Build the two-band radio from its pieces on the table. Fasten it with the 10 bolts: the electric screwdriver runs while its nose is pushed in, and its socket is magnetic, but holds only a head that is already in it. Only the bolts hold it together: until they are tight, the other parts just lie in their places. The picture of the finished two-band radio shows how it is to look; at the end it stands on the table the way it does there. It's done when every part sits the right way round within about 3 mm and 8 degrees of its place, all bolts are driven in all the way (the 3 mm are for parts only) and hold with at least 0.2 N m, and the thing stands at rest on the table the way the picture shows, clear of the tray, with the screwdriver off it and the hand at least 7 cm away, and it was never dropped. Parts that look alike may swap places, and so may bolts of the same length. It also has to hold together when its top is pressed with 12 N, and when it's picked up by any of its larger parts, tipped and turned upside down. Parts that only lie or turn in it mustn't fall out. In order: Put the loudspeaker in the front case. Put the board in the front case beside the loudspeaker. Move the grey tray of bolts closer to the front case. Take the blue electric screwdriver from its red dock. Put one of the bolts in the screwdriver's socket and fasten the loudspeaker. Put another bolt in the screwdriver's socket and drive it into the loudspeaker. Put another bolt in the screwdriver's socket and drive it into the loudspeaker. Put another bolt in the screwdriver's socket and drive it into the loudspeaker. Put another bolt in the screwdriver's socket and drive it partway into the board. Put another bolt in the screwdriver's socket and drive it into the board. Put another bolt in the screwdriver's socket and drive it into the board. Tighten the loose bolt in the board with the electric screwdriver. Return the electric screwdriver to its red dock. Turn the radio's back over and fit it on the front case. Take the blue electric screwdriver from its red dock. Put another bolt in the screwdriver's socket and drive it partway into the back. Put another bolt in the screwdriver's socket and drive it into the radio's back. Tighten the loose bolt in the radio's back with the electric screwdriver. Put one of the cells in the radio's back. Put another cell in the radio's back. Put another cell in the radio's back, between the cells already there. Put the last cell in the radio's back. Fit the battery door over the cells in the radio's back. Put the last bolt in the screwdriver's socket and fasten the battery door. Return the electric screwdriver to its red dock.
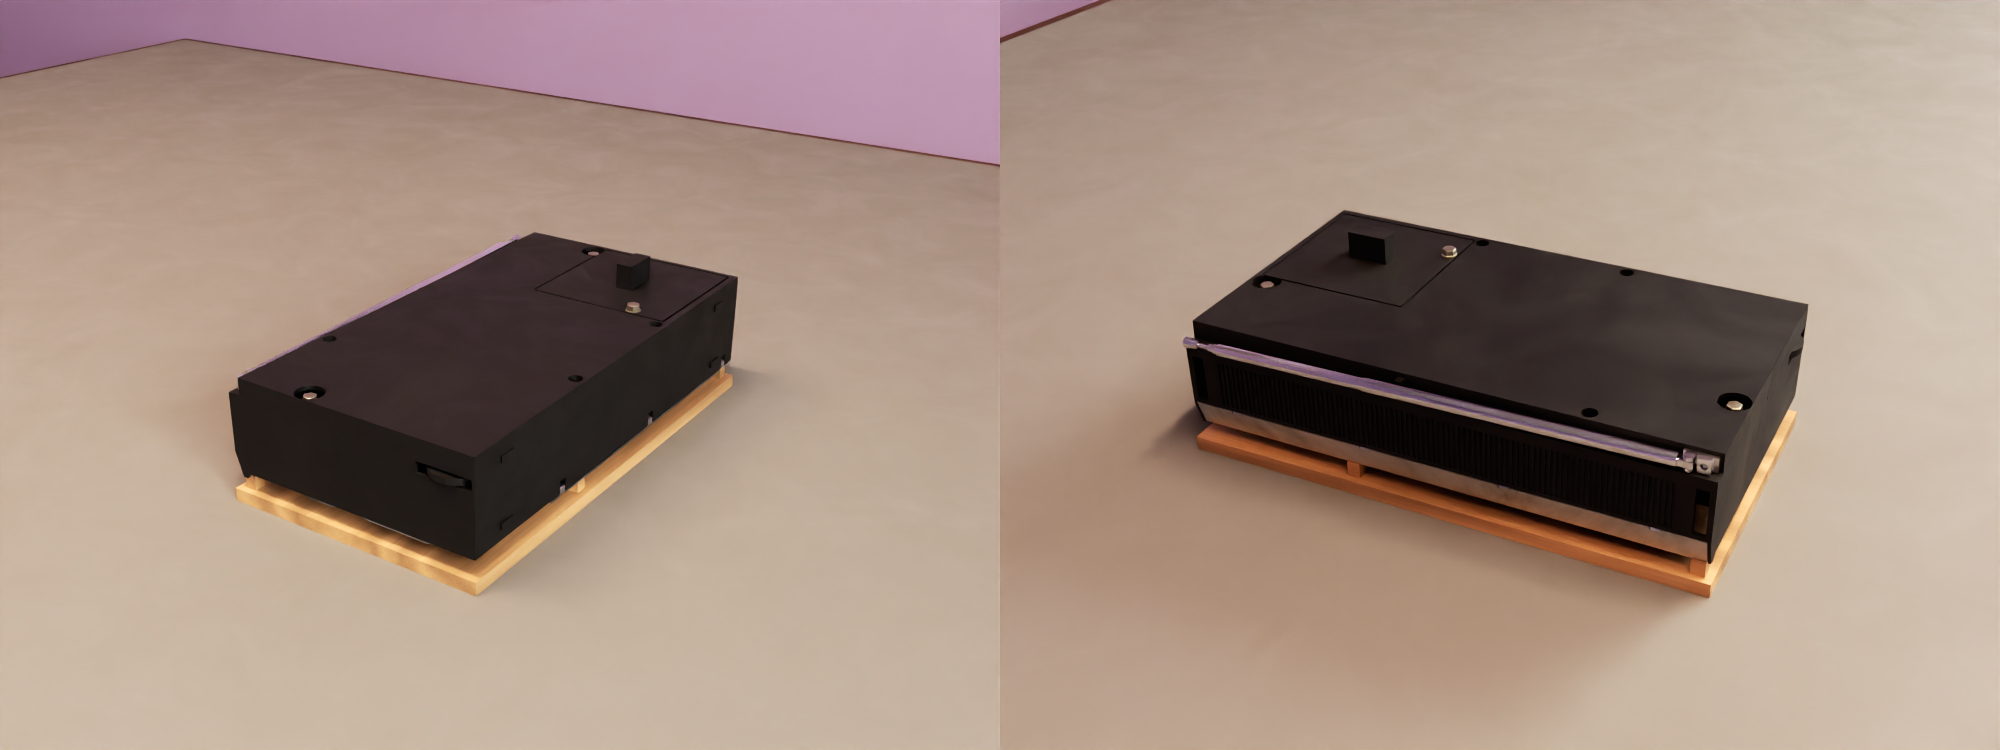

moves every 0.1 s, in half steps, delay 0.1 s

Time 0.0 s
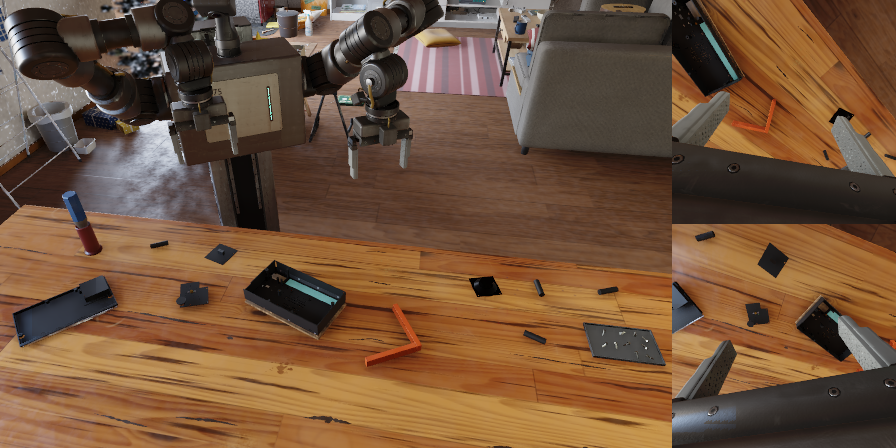C538 R422636487500600500594500535110e363567471 L519642480500600500594500535110e540571537

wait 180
R500502500e501494492 L500502500e508494497
hold
Re504488485 Le514486495
Re505488484
Re507484483
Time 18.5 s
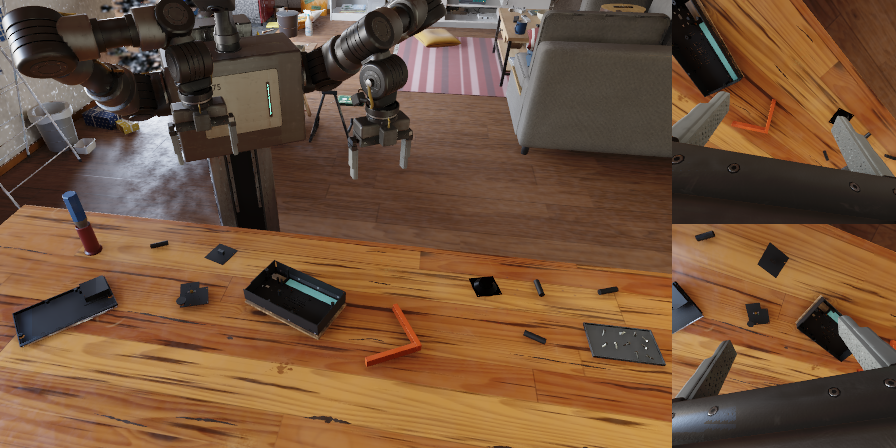C538 R422636487500600500594500535110e364565469 L519642479500600500594500535110e542568536

Re507486483 Le513486493
Re507486483 Le513484493
Re509482481 Le514482492
Re510482480 Le513480491
Re511482482 Le513480491
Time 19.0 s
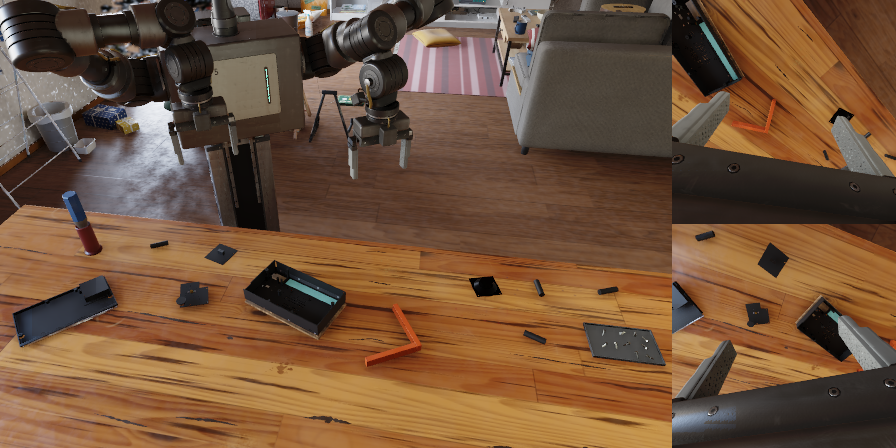C538 R422636487500600500594500535110e365562466 L519642479500600500593500535110e545565535

Re511484482 Le513480491
Re511484482 Le512480489
Re513484483 Le510480490
Re513484483 Le510480490
Re511486485 Le509480491
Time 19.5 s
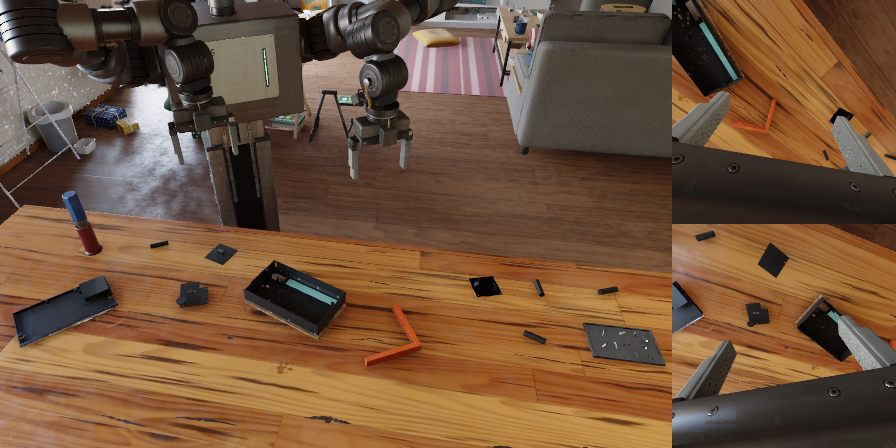C538 R422636487500600500594500535110e368558461 L519642479500600500594500535110e548560532

Re512486486
hold
Re512488489 Le507486493
Re512490489 Le507484493
R500496500e512484486 Le507480490
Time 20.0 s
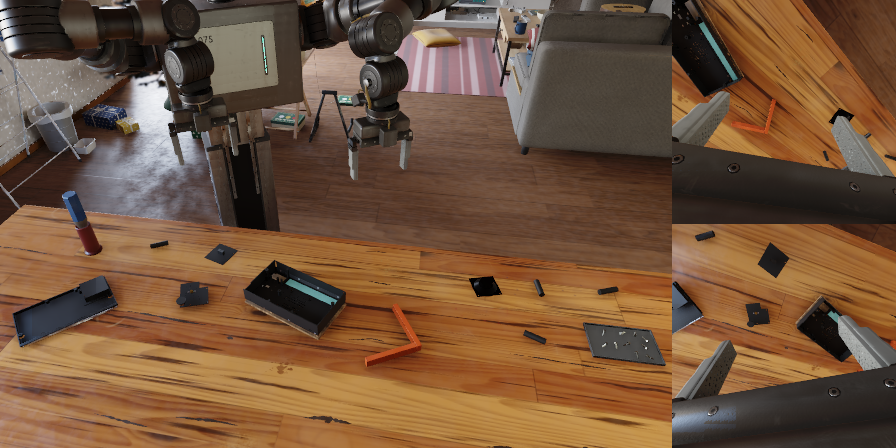C538 R422637487499600500594500535110e370555458 L519643479500600500594500535110e549556531

Re515484484 L498496501e512482486
R500496500e518482480 L500496500e513484483
Re519482479 Le514484482
Re518484480 Le515486484
hold
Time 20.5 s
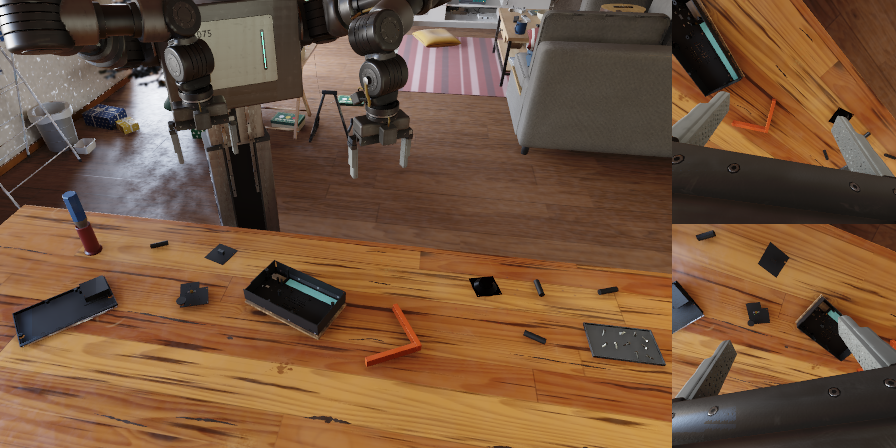C538 R423636487499600500594501535110e372554458 L519642479500600500594500535110e549554530

hold
hold
L498496501
hold
hold
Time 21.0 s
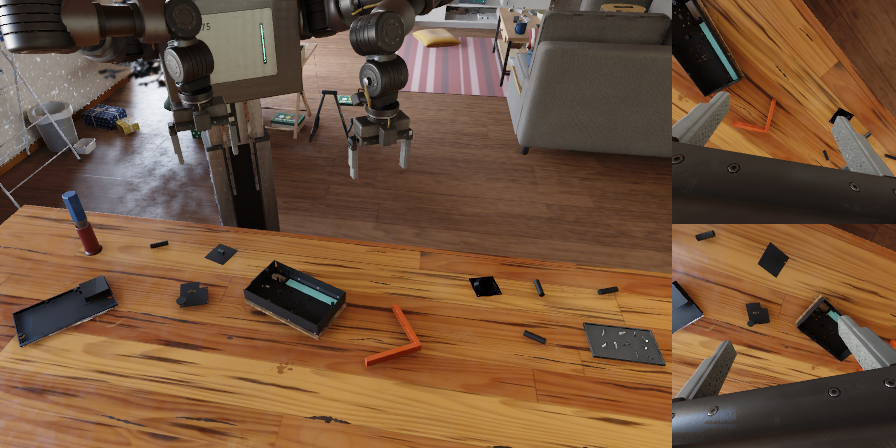C538 R422636487500600500594500535110e372553456 L519642480500600500594500535110e550553529

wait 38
R501500502 L502500503 B500500505
R508500501500498500500 L509500509500498500500 B500500513
R518500501500494500500 L520500520500494500500 B500500524
R530498503500492500500 L531500529500492500500 B500500534
R535498507500492500500 L534500537500492500500 B500500543
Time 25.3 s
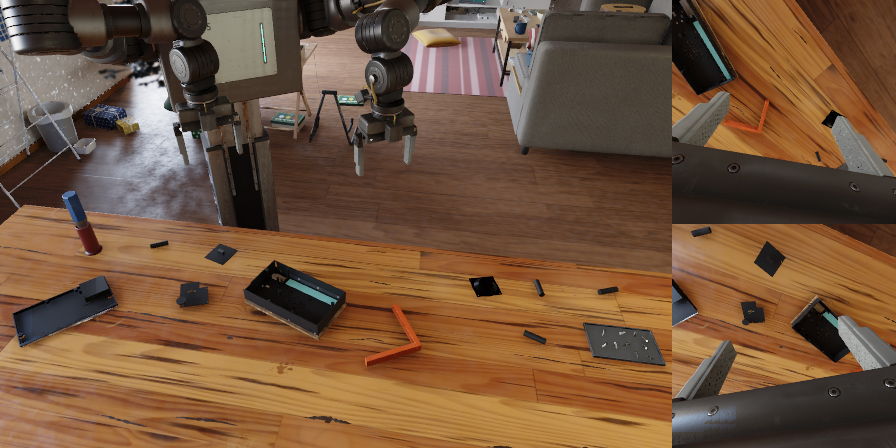C538 R429636487500600500591500541110e383553454 L525642487500600500591500542110e556553540

R533500508500490500500 L533500538500490500500 B500500551
R529500509500490500500 L527500537500490500500 B500500558
R525500507500492500500 L520498535500492500500 B500500565
R523498508500494500500 L516498533500494500500 B500500571
R521500509499494498500 L515500531500494500500 B500500576
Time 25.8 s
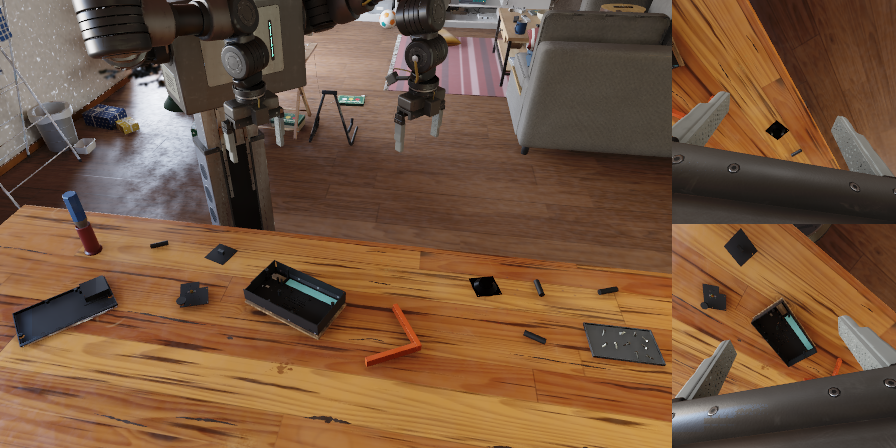C538 R455636494499600501576500565110e418553452 L549642520500600500576500565110e566554581

R518498511499494498500 L514500529500494500500 B500500580
R514500509500494500500 L508500524500494500500 B500500582
R510498507 L503498518e501494519 B500500585
R504500505500498500500 L499498513500498500500 B500500583
L498498504 B500500582
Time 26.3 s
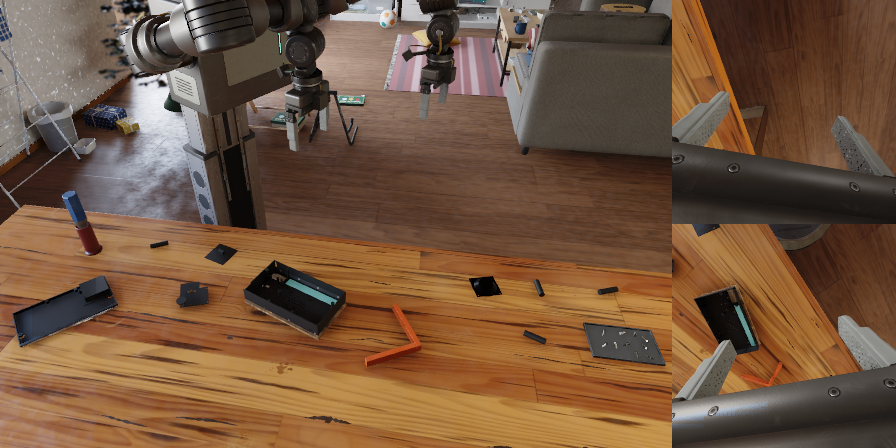C538 R482636510499600500553500585110e452554458 L562642563500600500552500585110e563554621

R496500498 L498500497 B500500580
R496500495499502498500 L499500491 B500500577
R495500494 L499500488500502500500 B500500573
R493498490500504500500 L501498484500504500500 B500500567
R491498487500504500500 L501498477500506500500 B500500560
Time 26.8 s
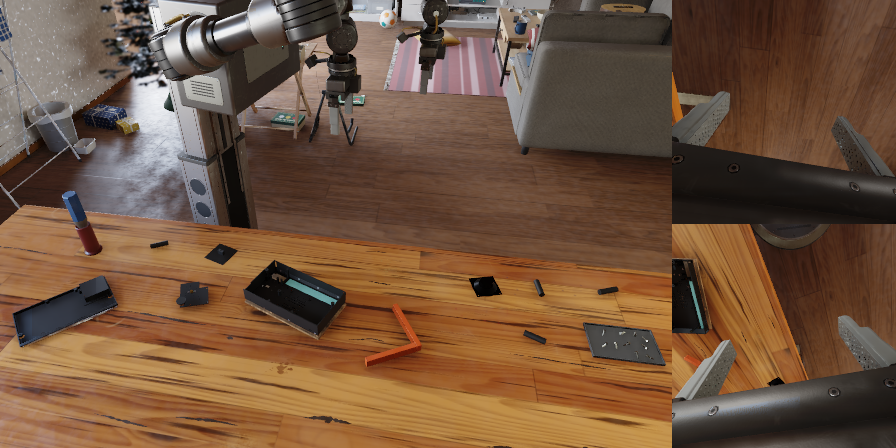C538 R501636532500600500524500597110e492553476 L562642607500600500524500597110e543554665

R489500481500506500500 L503498470500506500500 B500500553
R486500478500506500500 L506500464500506500500 B500500545
R487500475500508500500 L509500461500508500500 B500500536
R488500474500508500500 L511500457500508500500 B500500526
R486500471500510500500 L511498455500508500500 B500500517
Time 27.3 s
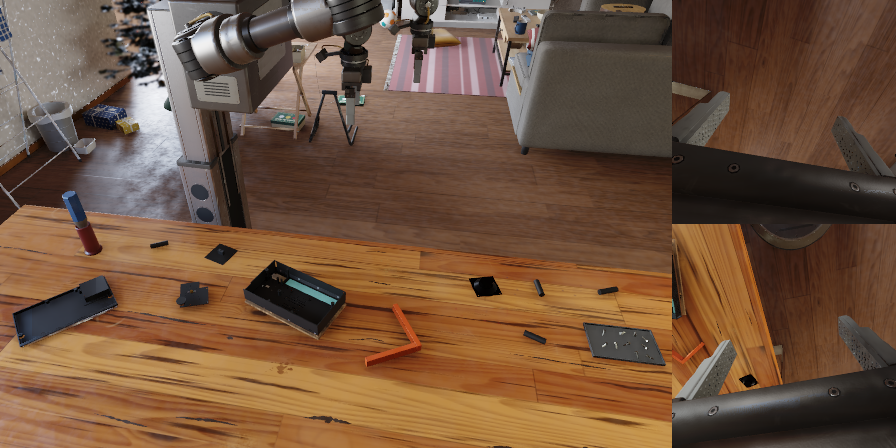C538 R506636542500600500513500599110e504553483 L558642623499600500513500599110e533554676

R485500469500510500500 L512500452502510499500
R485500469500508500500 L510500453502510499500
R488500477500506500500 L508500460500508500500
R492500486500504500500 L505498476
R496500495500504500500 L503500490
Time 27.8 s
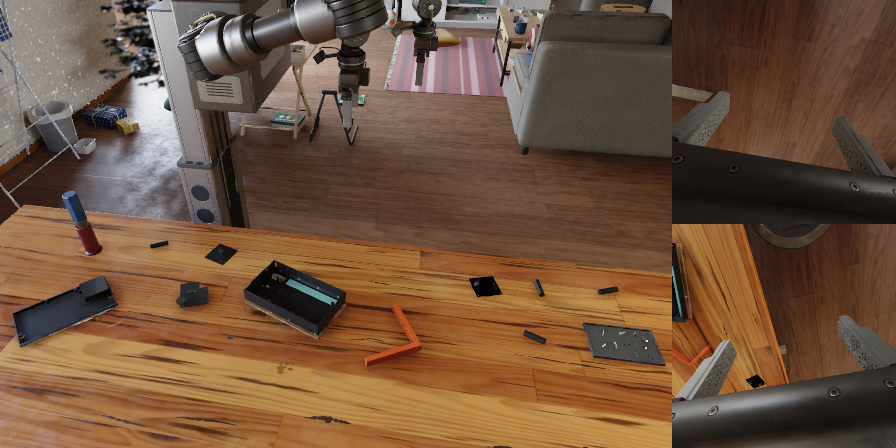C538 R504636537500600500518500598110e504554479 L560642616500600500517500598110e534554669

hold
hold
hold
R499500498
hold
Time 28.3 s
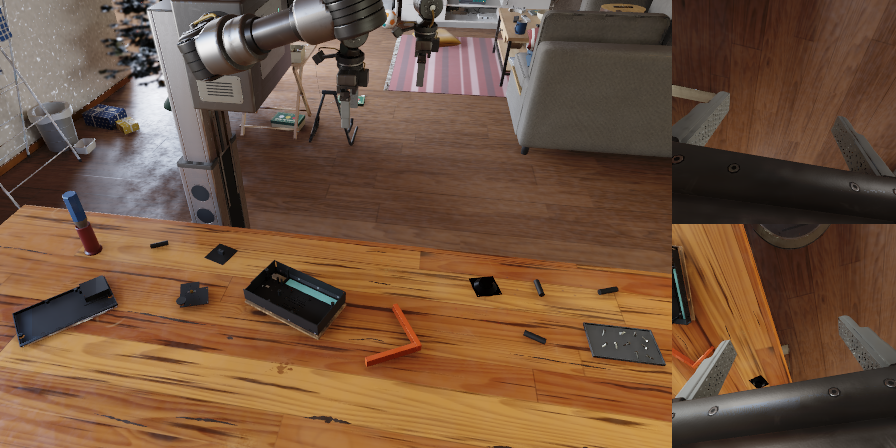C538 R504636537500600500519500598110e504554478 L560642615500600500518500598110e534554667

hold
hold
B505500500
B514500500
B525500499
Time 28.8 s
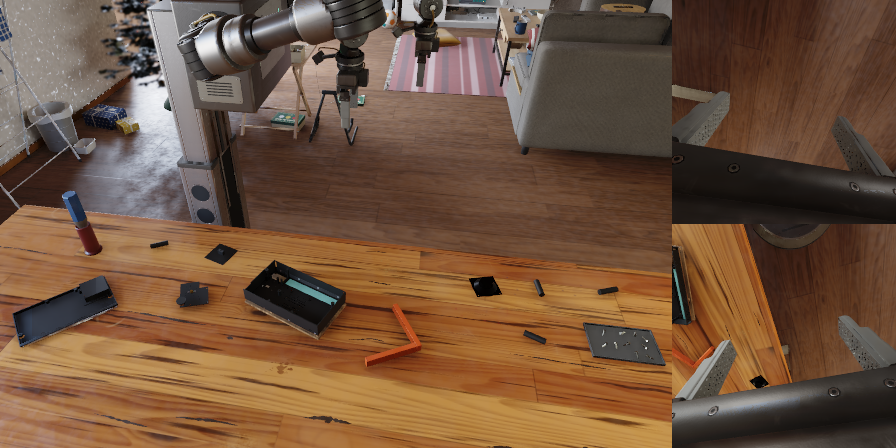C538 R504636537500600500519500598110e505554478 L560642615500600500518500598110e535554667

L509504496 B534500499
R509504496 B543500499
B551500499
L502502499 B557500498
R500500500 B562500498
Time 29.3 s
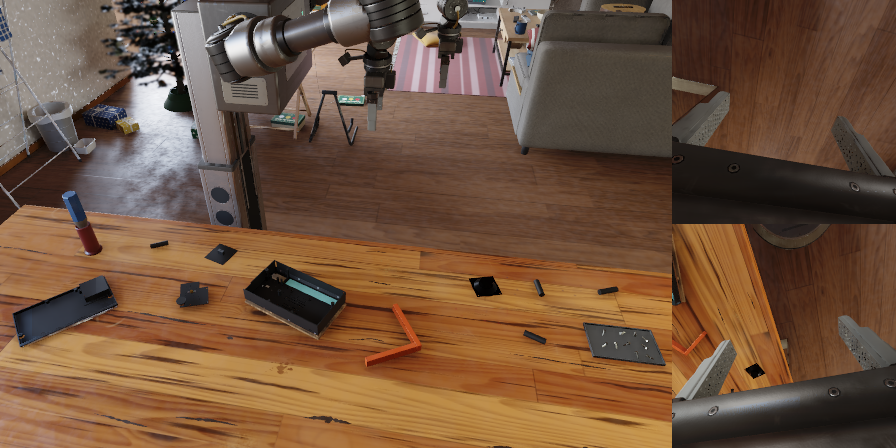C538 R525636532500600500520500598110e529554472 L583642610500600500518500598110e560554662

L500500497 B566500498
B569500498
B569500498
B568500498
B567500498
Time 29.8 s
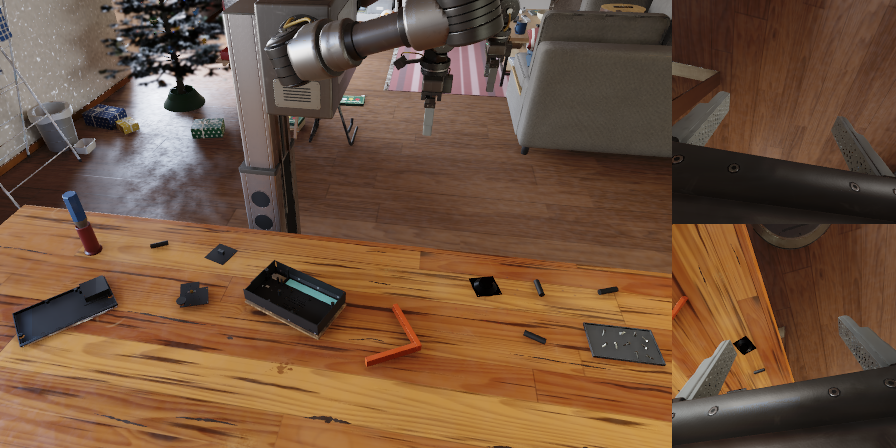C538 R556636525500600500520500598110e556554466 L614642603499600500519500598110e588554655

B562500498
B556500498
B550500498
B541500499
L494498502 B533500499
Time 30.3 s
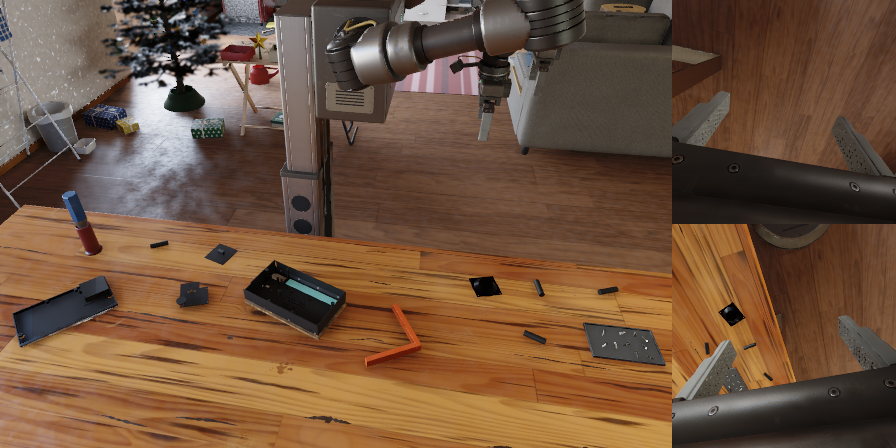C538 R589636518500600500521500598110e590554459 L647642595499600500520500598110e624554647

B523500499
L495498504 B512500500
B504500499
R493498500 L494496499 B500500495
R491498494500502500500 L496496491500502500500 B499500488
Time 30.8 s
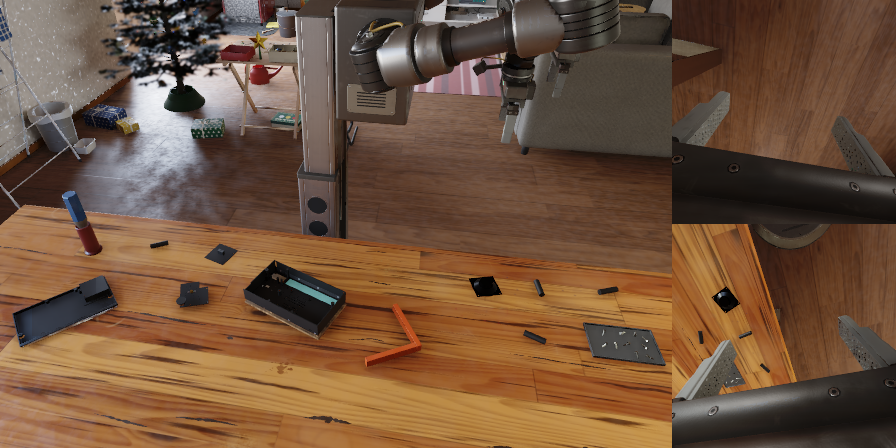C538 R597636516500600500521500598110e596554457 L656642593499600500520500598110e630554646

R492500486500506500500 L502498476500506500500 B499500480
R492502479500506500500 L507500465500506500500 B500500473
R491502477500506500500 L506500461500506500500 B500500467
R488500479500506500500 L504500465500506500500 B500500461
R484498485500508500500 L499500468500508500500 B500500455
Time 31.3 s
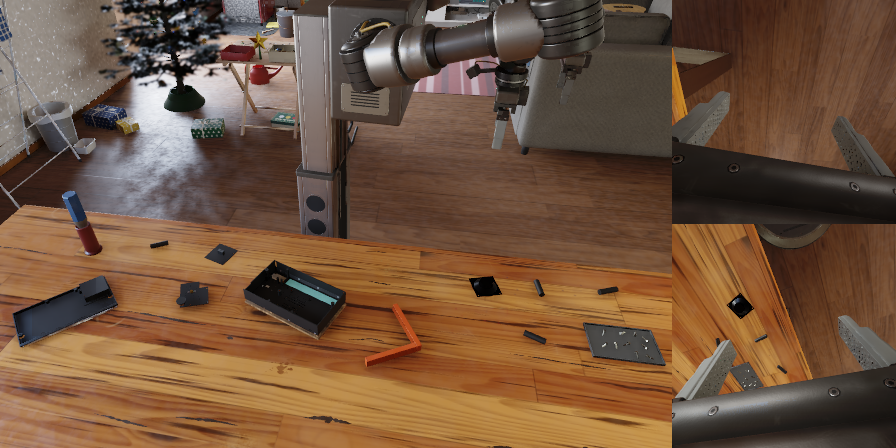C538 R591636507500600499532501595110e585554448 L657642577499600500531500595110e637554632

R482498486500506500500 L498498470500506500500 B500500448
R484500485500506500500 L498498470500506500500 B500500444
R485500483500506500500 L498500470500506500500 B500500438
R487500485500506500500 L496500471499506498500 B500500434
R485500489500506500500 L496500474499504498500 B500500428
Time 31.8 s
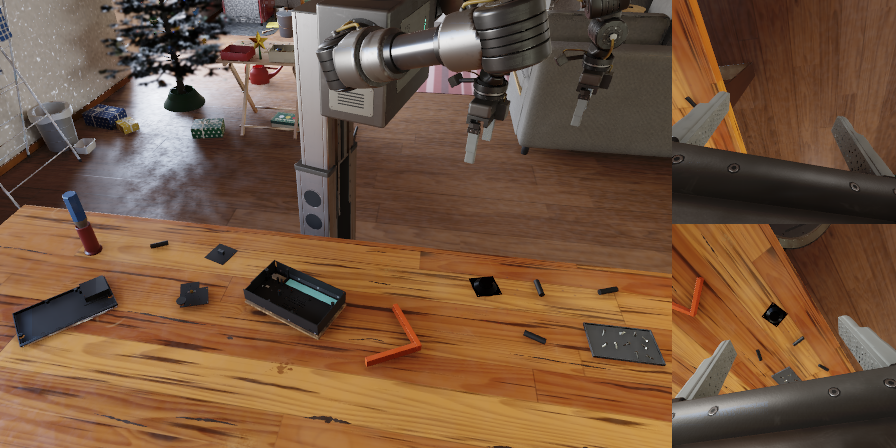C538 R574636490500600499554500584110e558554433 L656642542499600500553501585110e646555599

R484500492500504500500 L492498476500504500500 B500500425
R485500493500504500500 L490498480502504499500 B500500422
R488500494e486486498 L493498483502504499500 B500500420
R490498497500502500500e479446515 L493500487500504500500 B500500417
R492498499500502500500e474406536 L495500489e492494489 B500500414
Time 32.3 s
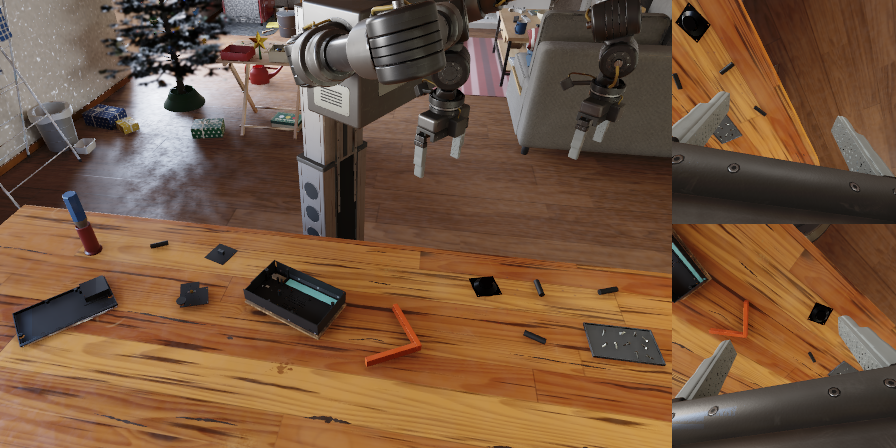C538 R547636474500600500578500563110e517553424 L641642498500600501577500564110e648555556

R490498500500504500500e479394550 L491500491499502498500 B500500412
Re489418545 L491498494499502498500 B500500412
R493498500e497452530 B500500413
L499498498 B500500412
B500500412
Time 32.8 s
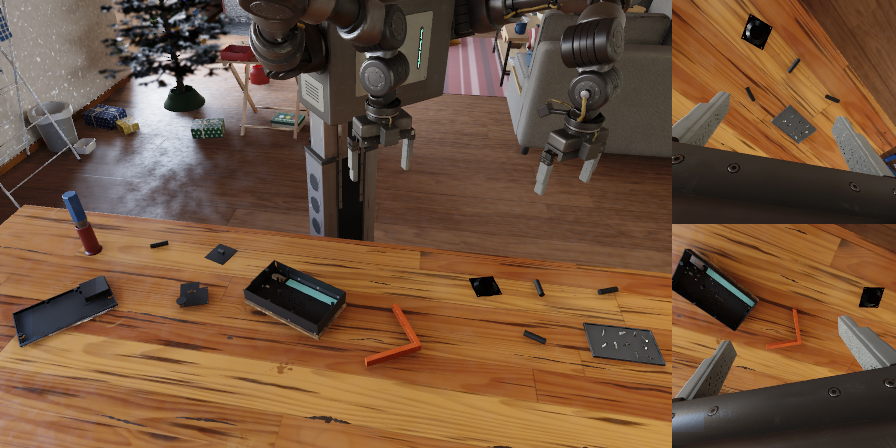C538 R515636468500600499594500533110e471534440 L611642460500600500594500535110e636554513

R503500500 L500500500 B500500415
Re495528484 L502500503 B500500416
R504498502e492546471 L506500505 B500500417
R506500501500498500500e490560465 L509500506500498500500 B500500421
R508500497e495560469 L511498505 B500500424
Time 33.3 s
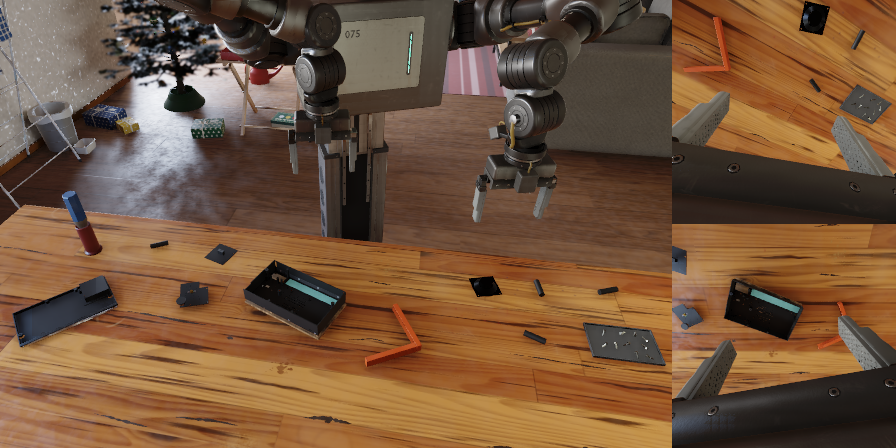C538 R483636473500600500600500500110e427540460 L571642433500600500600500502110e609554472

R510502497500496500500e500554473 L515500507500496500500 B500500428
R512500496e504542478 L517498507 B500500432
R514498495500496500500e509530481 L520498508500496500500 B500500438
R516500495498496501500e513524483 L523500508500496500500 B500500443
R517500493498494501500 L526500506500494500500 B500500448
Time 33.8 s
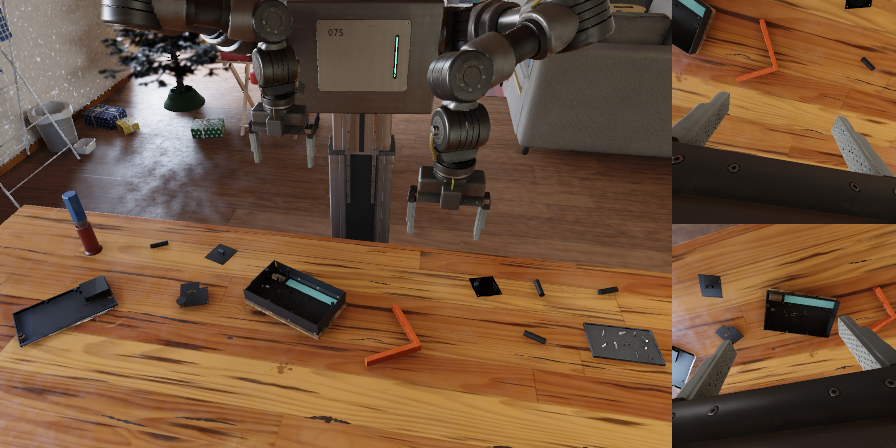C538 R465636481500600500598500480110e407549475 L543642424500600501598500481110e592554456

R516500491500494500500e515514487 L528500504 B500500454
R517498490500494500500 L528498504500494500500 B500500460
R517500490500494500500 L531500505500494500500 B500500465
R517500490500494500500 L531502505500494500500 B500500472
R519500489500494500500 L532500504501494502500 B500500479
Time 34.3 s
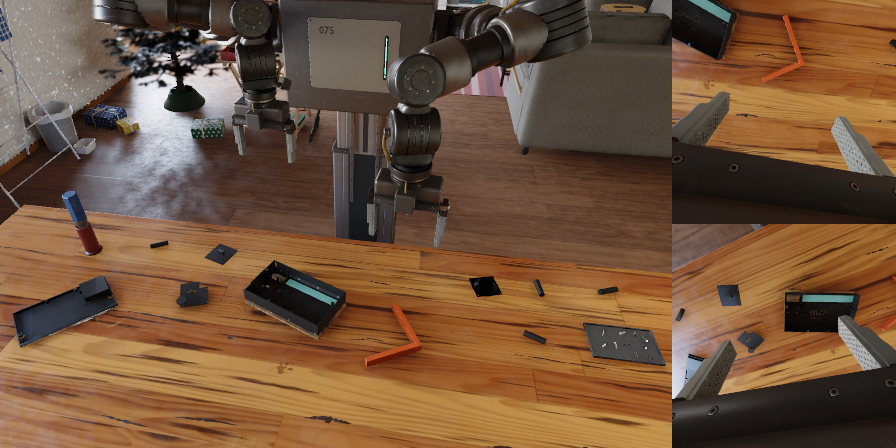C538 R455636487500600500595500469110e397552490 L526642421501600500595500470110e579554444

R521500488500494500500e517508485 L534500503501494502500 B500500487
R519500486500494500500 L537500503500492500500 B500500493
R519500486500494500500 L535500504
R516500488500494500500 L530500503500494500500
R513500493 L520500503
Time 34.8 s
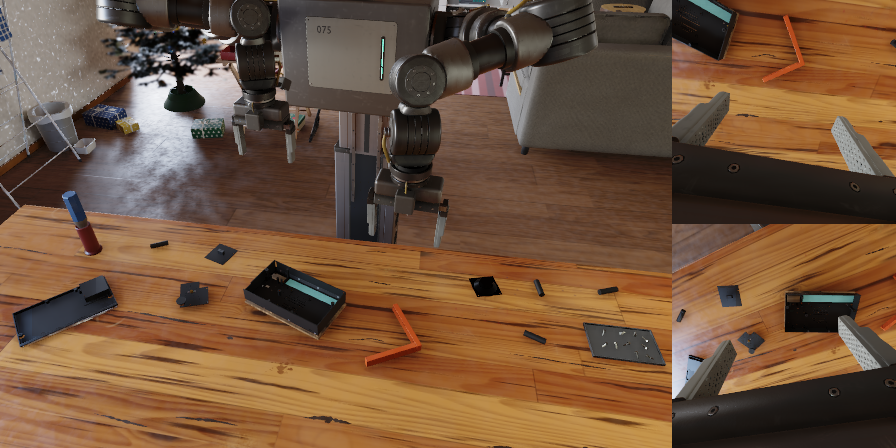C538 R456636487500600500595500469110e397553492 L527642422500600501596500471110e582554442

R508500497500498500500 L511500502
R502500499
hold
hold
hold
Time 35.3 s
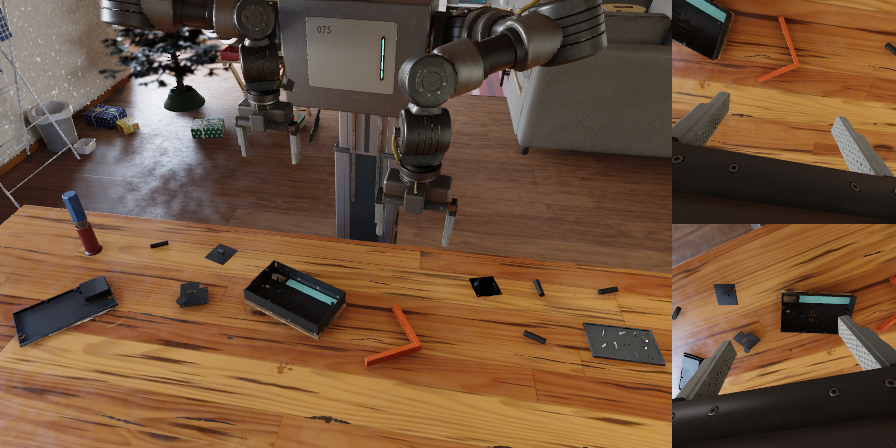C538 R458636486500600500596500471110e399553491 L530642422500600501596500472110e585554442

hold
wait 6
L506506505500502500500
L515514511500504500495
L535532524500506500500
L551548537500510500491
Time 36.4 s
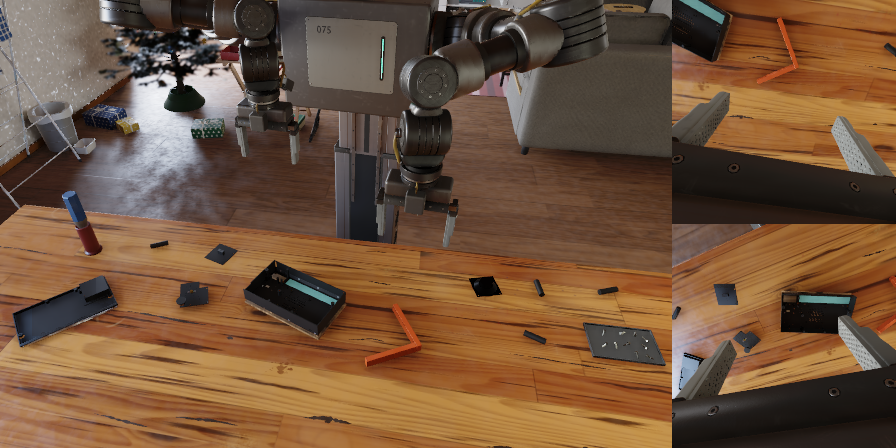C538 R458636486500600500596500471110e399553491 L532643423500600501596500471110e586555442

L567562548500512500500
L572568554500514500495
L573570556500516500500
L573570556500516500495e568542515
L572570554500516500500
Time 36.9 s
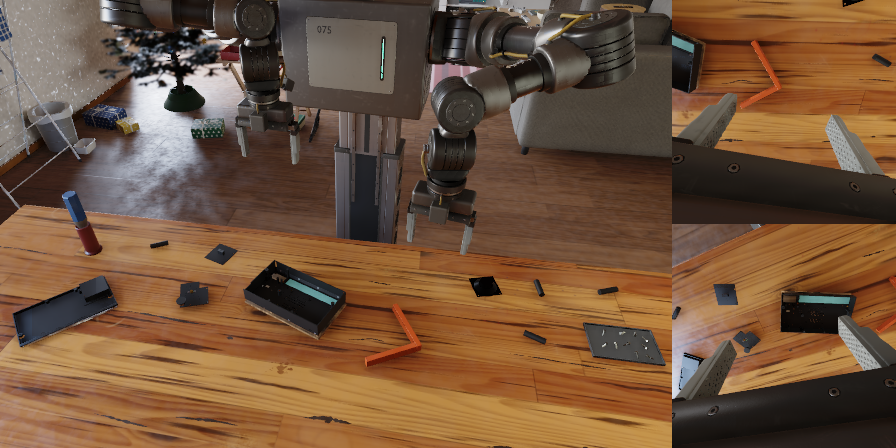C538 R458636486500600500596500471110e399553491 L547658434500600500592500461096e602565443

L572572554500514500495
L573572553501514502500
L577574555500514500495
L576574556500516500500
L574572558500516500496e572566544
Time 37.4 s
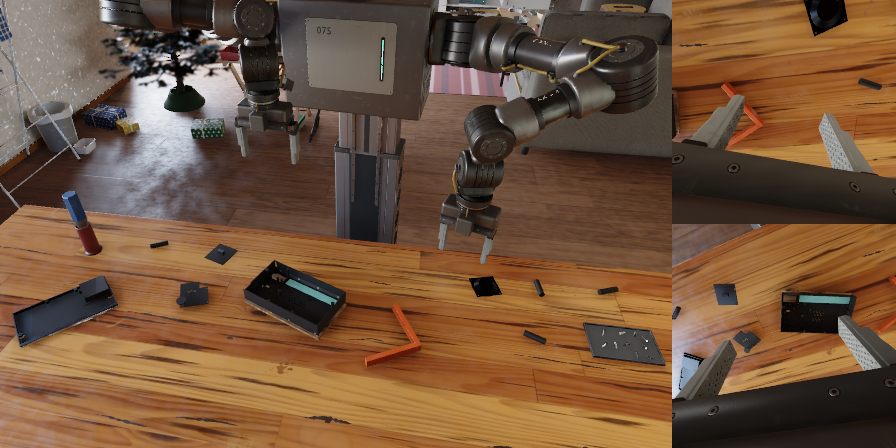C538 R458636486500600500596500471110e399554491 L565676447500600500586500450081e618578449

Re500500497 L575572559500514500500
L576570556500514500495e577568565
L571568550500510500500
L564576547500506500500
L545572531
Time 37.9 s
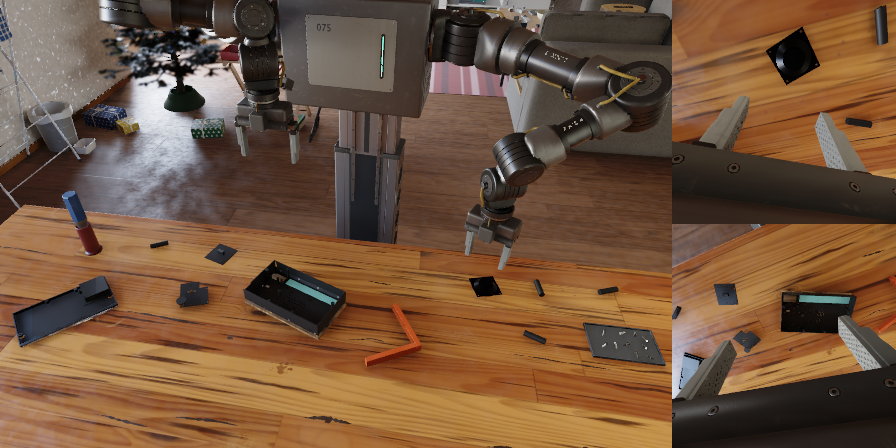C538 R458636486500600500596500471110e399553490 L585696462500600501579500439072e638595465

L526566518
L510554510
L502542506
L500526503
hold
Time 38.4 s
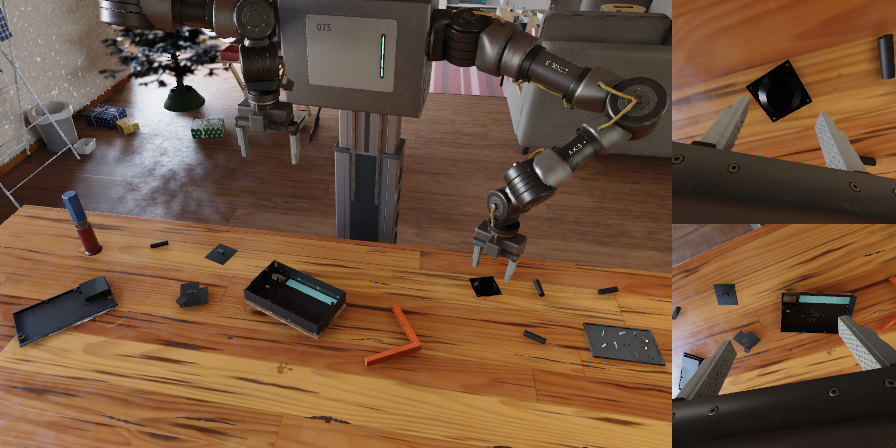C538 R458636486500600500596500471110e399553490 L590710466500600500579500439072e639601467

hold
hold
hold
hold
hold
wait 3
